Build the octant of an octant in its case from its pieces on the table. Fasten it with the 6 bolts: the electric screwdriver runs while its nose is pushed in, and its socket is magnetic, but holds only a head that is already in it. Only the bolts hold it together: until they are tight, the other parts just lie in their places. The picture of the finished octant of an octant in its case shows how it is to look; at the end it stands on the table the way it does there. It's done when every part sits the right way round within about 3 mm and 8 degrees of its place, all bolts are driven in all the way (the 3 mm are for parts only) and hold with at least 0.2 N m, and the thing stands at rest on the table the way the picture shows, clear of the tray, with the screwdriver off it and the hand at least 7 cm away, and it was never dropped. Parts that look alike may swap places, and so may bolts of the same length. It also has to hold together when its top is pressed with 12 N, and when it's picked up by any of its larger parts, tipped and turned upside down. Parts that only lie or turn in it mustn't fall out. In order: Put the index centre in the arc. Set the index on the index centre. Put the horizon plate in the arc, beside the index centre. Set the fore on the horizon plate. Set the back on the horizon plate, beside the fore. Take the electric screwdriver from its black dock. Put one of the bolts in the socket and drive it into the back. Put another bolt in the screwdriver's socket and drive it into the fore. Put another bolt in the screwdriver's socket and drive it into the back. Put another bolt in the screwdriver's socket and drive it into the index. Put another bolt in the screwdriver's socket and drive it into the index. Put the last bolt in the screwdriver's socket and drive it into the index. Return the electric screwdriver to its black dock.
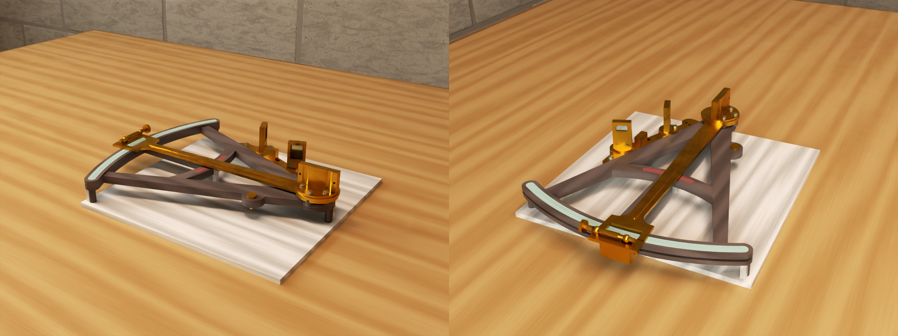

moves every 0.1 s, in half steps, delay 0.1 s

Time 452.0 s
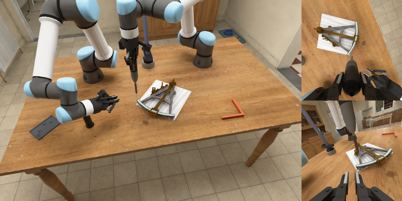C546 R436680425564538567560530426014 L467636442500600500474500403037

R410478480510524546500 L565486557
R410486482510528546500 L567498560
R410494482510530546500 L566506561
R408500479510532546500 L564512561
R406502477508536545500 L564516561
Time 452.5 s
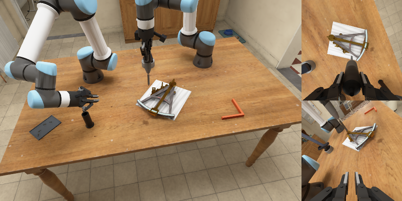C546 R412674420560558555520556420014 L485635457500600500474500403037

R408508477508538545500 L563524559
R408512477508540545500 L559530556
R408514477508544544500 L556538550
R408514477506546543500 L548542545
R410522478505548541500 L534542535
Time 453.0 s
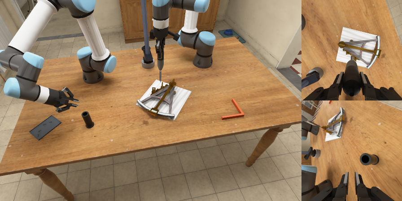C546 R385676414550577539465560428014 L502643473500600500474500403037

R412526478505550541500 L521538523500500498500
R412530478505554541500 L510534514
R412534476503556539500 L501528506
R416538479501558536500 L498518502
R420542481499558536500 L498510500
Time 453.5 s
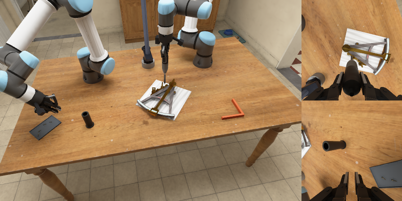C546 R361683407535591522417541462014 L507654479501600500474500403037

R424546482497558536500 L498502500
R428550482495558534500
R435552485496556530500
R439556488496554528500
R447554487495546524500
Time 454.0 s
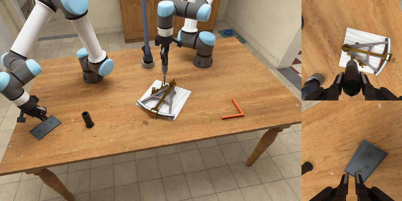C546 R340695403514599507402513514014 L507655479501600500474500403037

R457550488493536519500
R473544492496526516500
R484534496497516510500
R494524499
R500514500
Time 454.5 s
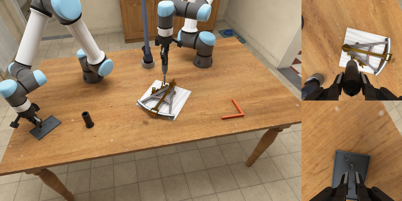C546 R330707400500600501410500544014 L507655479501600500474500403037

R502506498
hold
hold
hold
hold
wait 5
